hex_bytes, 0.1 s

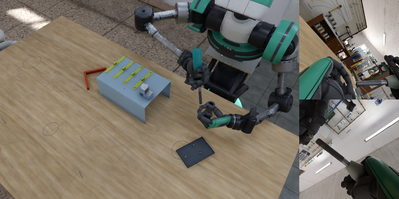R 158 675 600, -46 -24 -85, 88 -23 -41, 0, tips 15 51 120, 23 45 124, 5 36 118, -10 39 72, -22 37 69. L 199 805 601, -71 -22 66, 68 0 73, 0, tips 18 -38 106, 20 -52 108, 6 -44 68, -10 -41 60, -21 -41 54. Base. Camera 1013, -1 78 62, 100 1 0

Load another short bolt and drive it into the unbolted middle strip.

81F7DE7DA7967BD87FFFF800800800800800800800800800800800800800800800800800800800800800FFF800800800800800800800800800800800800800800800800800800
